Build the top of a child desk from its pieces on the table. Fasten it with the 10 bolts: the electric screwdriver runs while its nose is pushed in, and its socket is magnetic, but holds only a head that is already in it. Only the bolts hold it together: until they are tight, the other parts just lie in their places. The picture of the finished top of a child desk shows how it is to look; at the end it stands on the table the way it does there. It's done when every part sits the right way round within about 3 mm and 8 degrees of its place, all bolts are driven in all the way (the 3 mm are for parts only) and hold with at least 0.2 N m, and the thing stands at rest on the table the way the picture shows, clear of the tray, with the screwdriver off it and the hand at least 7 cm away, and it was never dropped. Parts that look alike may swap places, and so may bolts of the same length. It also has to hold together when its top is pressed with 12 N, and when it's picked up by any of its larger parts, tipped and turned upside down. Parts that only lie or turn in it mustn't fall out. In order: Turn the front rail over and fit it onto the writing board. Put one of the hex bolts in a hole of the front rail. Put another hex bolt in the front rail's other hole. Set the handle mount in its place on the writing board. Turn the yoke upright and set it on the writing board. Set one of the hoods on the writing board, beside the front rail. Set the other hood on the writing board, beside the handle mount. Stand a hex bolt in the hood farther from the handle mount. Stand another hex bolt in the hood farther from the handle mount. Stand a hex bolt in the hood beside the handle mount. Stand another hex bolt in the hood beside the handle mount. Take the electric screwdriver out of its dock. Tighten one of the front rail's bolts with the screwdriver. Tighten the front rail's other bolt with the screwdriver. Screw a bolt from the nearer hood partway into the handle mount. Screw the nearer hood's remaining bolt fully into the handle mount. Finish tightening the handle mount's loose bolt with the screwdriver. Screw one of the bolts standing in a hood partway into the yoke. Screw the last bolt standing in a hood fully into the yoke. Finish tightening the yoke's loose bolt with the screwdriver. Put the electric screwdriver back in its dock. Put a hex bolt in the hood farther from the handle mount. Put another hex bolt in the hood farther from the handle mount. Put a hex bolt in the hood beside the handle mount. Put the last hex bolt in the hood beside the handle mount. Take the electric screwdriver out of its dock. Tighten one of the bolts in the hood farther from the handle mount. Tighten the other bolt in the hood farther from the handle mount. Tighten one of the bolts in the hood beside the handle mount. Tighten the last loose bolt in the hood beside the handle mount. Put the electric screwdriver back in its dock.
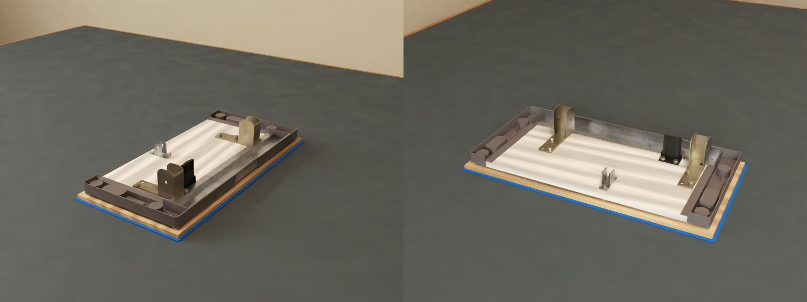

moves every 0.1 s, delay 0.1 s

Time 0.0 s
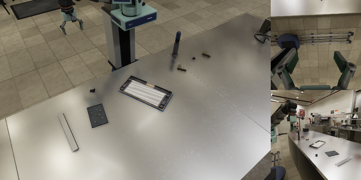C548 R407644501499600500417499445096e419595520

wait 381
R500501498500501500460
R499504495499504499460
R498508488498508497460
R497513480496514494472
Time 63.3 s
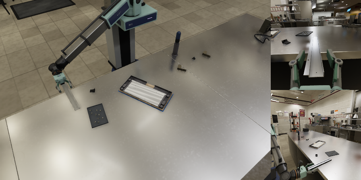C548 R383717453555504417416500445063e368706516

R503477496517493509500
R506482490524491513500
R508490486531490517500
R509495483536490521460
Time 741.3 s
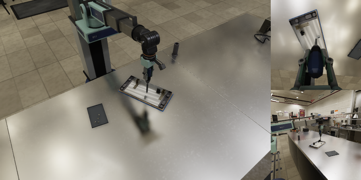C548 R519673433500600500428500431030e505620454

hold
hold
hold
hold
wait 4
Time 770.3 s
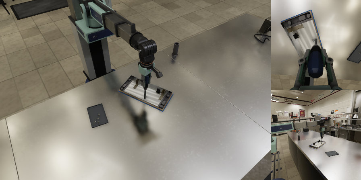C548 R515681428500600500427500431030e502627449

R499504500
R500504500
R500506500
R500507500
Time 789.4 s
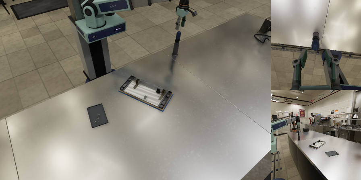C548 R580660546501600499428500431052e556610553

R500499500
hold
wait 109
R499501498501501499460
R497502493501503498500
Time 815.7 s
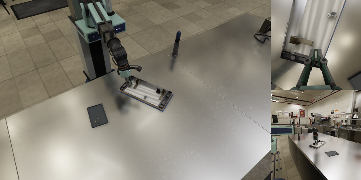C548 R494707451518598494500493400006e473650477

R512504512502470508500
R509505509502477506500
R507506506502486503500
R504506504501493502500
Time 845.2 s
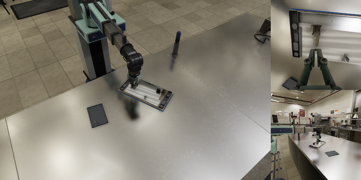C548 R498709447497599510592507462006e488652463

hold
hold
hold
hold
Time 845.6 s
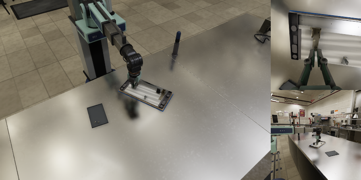C548 R498710447498599511592506462006e488652463

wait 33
R501502500
R501504500
R502505499
R501504499
R501503500
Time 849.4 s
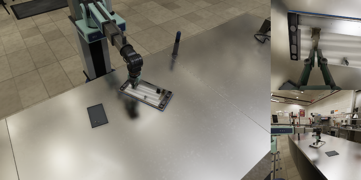C548 R498711447498599511592506462006e488653462

hold
hold
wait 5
R500500500500500502500
hold
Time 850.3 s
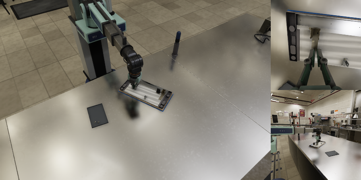C548 R499712447498599511592506462006e489654462

R500500500501500502500
hold
hold
hold
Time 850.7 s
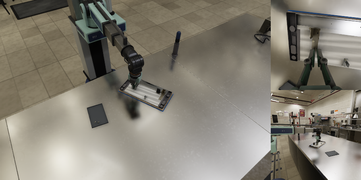C548 R498712447496599512592509462006e489654462

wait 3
R500501500
R500503500
R500505500
R500506500
hold
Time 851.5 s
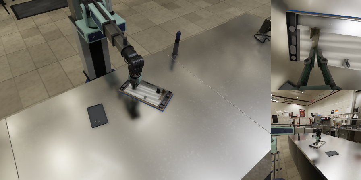C548 R498713447496599512592509462006e489655462

hold
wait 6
R500500500500500500504
hold
hold
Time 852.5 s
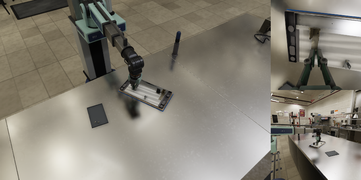C548 R498713447496599512592509462006e489655462

hold
R500499499
R500498499
R500496499
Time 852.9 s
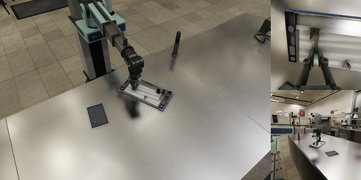C548 R498713447496599512592509462011e489655462

R499494499
R499492499
R499492499
R500494499
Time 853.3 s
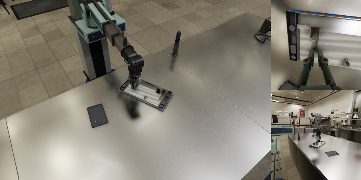C548 R498711446496599512592509462011e489653461

R500496499
hold
hold
R500500500
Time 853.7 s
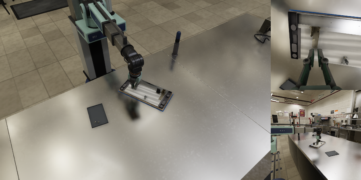C548 R498710446496599512592509462011e489652461

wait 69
R499500499499500500500
R496499495496501502500
R491499490492502503500
R484499482487504506500
R477499474481505509500
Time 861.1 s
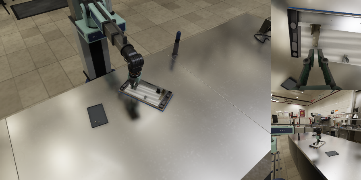C548 R497710444494600506591508461011e488652463

R469498464475507511500
R462497458470507513500
R457497453467506514500
R455497451466504514500
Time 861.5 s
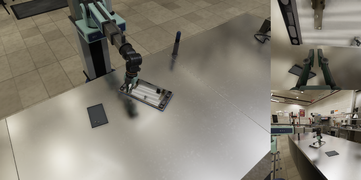C548 R484709430478594475587506450011e485654466

R455497450466502514500
R455497450467500514500
R455497451469498513500
R456499451472496513500
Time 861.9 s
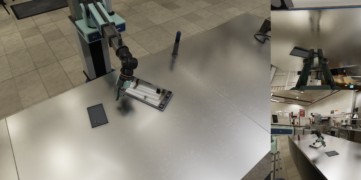C548 R471708415466577446585501448011e479662468

R457501452474494512500
R460505454477492511500
R465509459481492510500
R470512466485493508500
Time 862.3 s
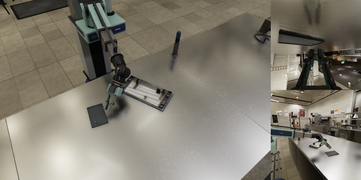C548 R457709399462553425589498454011e469674464

R477514474490494506500
R484513482493496505500
R491511490
R496508495
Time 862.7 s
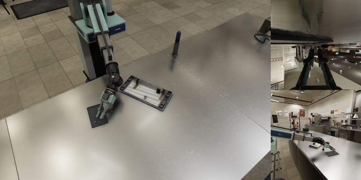C548 R450713391463541417592500460011e463683461

R498505498
hold
hold
hold
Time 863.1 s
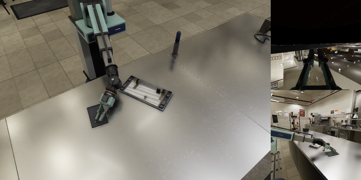C548 R449714390463540416592500460011e463684460

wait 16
R499501500500498500500
R498502499500496500500
R497503499500496500500
R498504498
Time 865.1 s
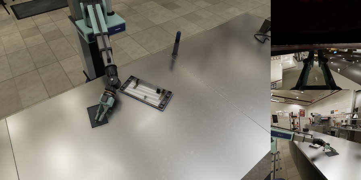C548 R448715390466540415593500463011e461685461

R499504498
R499504497
R499503498
R499503498
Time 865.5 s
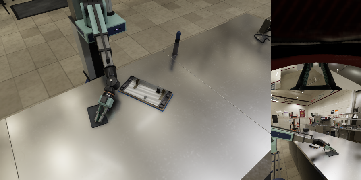C548 R448716389467540415593500464011e460686460

R500502499
R500502499
R500502499
hold
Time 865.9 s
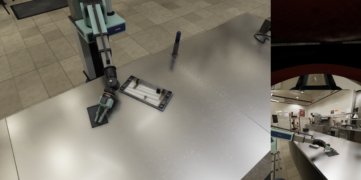C548 R448717389467540415593500464010e460687460

R500500500
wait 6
R500500500500500500490
hold
hold
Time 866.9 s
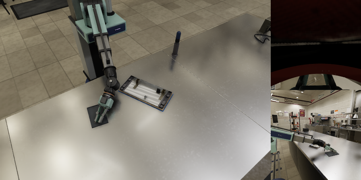C548 R448717389467540415593500464003e460687460

hold
hold
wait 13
R501500500500503500500
R502499501500507500500
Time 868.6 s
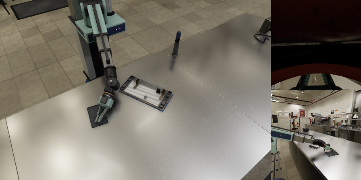C548 R448717389467540415593500464002e460687460

R503498501500514500500
R503498501500519500500
R503499500500524500500
R504500500500526500500
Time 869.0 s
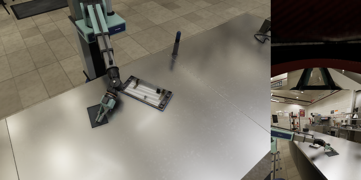C548 R449716389451540423584500446002e469686455

R504500501500528500500
R505500501500528500500
R504500501500528500500
R504500500501528500500
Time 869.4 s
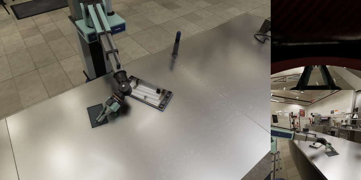C548 R450716389431540439566499425002e481687444

R504500500501528500500
R504500500500528500500
R503500501500527500500
R503501501500525500500
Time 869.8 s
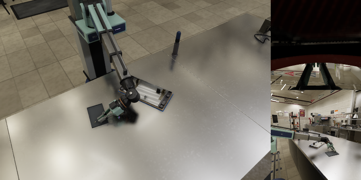C548 R451716389416540464539499408002e490687430

R502501500500520501500
R502502500500514501500
R501501500500508501500
R500500500500504500500
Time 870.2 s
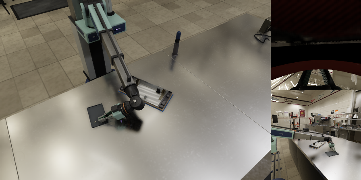C548 R452717390410540484517499402002e494688420

hold
hold
hold
hold
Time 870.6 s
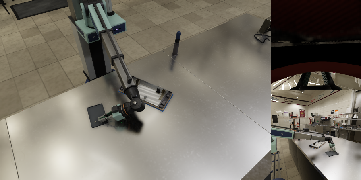C548 R452717390409540486515499401002e494688420

R500500500500500500514
R500500500500500500505
hold
hold
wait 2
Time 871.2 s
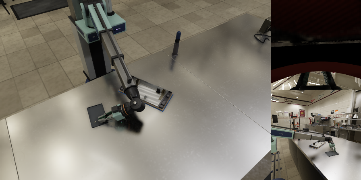C548 R452717390409540486515499401011e494688420

hold
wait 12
R500498500
R500495500498501498500
R499491500496504494500
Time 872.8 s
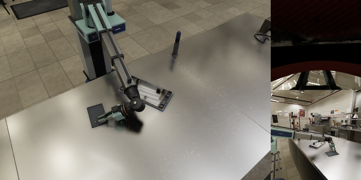C548 R452716390410540486515499401011e494688420

R499489500492508490500
R498488500489512485500
R498489500486517481500
R498491500483522477500
